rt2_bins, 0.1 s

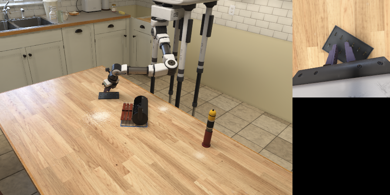R 717 -22 48, 6 -48 -87, -99 -13 0, 21. Base. Camera 1571 1298 891, -60 -63 -50, -74 67 4

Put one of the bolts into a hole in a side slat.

0 129 128 128 121 127 117 225 128 128 128
